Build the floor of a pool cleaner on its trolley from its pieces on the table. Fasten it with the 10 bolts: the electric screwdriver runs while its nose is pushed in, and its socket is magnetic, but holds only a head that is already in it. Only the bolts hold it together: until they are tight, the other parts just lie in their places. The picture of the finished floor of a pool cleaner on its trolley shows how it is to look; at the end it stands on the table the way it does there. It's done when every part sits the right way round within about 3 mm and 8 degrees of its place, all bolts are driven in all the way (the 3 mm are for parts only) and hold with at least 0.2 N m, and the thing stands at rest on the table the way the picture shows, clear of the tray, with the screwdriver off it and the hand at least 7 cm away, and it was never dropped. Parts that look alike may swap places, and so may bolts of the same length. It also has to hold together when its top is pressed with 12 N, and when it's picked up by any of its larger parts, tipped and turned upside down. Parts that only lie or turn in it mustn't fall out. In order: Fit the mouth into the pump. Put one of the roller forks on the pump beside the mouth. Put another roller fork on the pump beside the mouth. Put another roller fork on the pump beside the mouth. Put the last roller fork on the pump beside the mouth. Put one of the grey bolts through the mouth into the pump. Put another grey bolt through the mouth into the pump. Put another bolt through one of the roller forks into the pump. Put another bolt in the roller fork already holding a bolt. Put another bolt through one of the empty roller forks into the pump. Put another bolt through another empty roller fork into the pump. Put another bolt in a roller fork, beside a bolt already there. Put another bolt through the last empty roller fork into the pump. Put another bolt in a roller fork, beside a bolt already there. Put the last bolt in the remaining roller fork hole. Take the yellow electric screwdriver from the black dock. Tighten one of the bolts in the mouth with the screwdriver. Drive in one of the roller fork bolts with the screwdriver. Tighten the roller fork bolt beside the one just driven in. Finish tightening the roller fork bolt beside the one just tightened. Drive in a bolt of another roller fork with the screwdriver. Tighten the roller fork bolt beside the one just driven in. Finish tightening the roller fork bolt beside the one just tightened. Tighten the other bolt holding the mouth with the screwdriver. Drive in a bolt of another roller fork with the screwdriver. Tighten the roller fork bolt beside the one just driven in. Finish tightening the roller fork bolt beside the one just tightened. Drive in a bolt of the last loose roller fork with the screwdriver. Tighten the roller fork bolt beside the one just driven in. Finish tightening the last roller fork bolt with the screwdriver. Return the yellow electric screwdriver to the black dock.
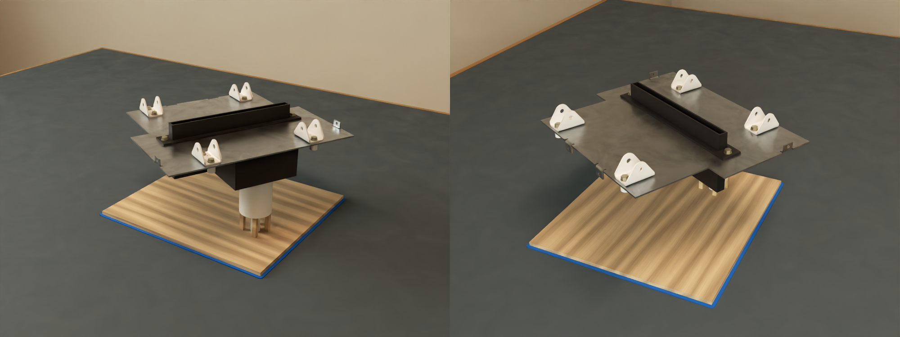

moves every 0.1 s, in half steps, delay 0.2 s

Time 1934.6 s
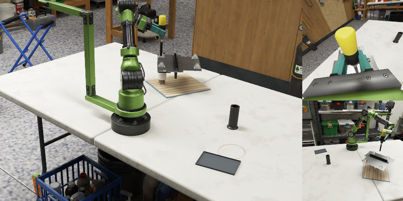C526 R528643755591540499499499400034e483598681

R515508572
R509508546
R505510521
hold
R499502502
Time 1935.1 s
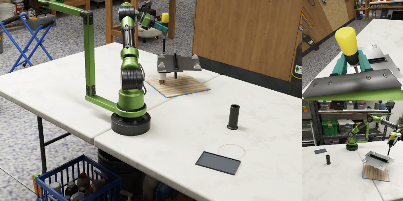C526 R531645770592540499499499400034e483609694

hold
hold
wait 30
R502506501
R502518501
R500524500
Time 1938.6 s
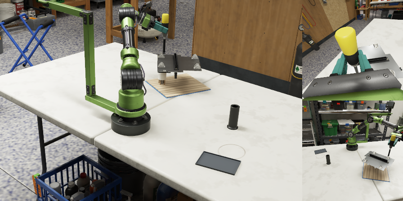C526 R531646771592540499499500400034e483610695

R499520502
R499514502
R500510500
R498508499
R498508499
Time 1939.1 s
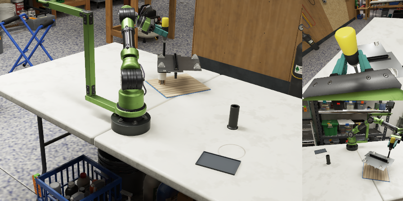C526 R532651771592540499500500400034e483611696

R498510499
R500512500
R500514500
R500514500
R498514499
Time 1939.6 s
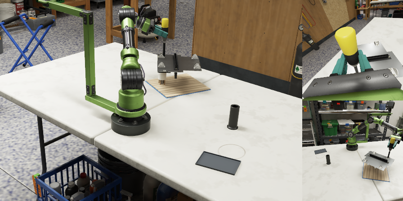C526 R532652771592540499500499400034e483611696

hold
hold
hold
hold
hold
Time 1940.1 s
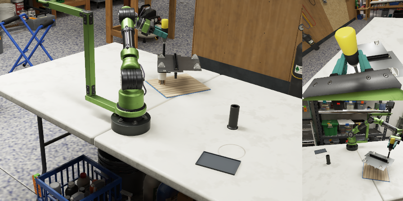C526 R531652771592540499500500400034e483611696

hold
R500508500
hold
hold
hold
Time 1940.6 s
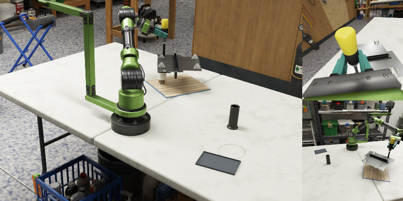C526 R531653771592540499500500400034e483611696

hold
R500502500
R500498500
R500498500
hold
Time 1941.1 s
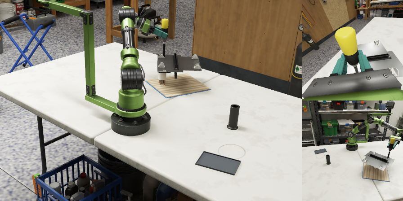C526 R531652771592540499500500400034e483611696

hold
hold
hold
hold
hold
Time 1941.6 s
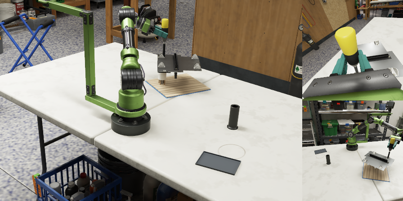C526 R531652771592540499499500400034e483611696

hold
hold
hold
R500496500
R500482500
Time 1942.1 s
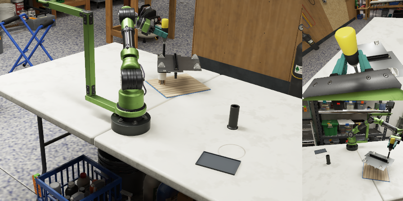C526 R531652771592540499499500400034e483611696

R498462499
R493438500
R490428500
R487432501
R486448500
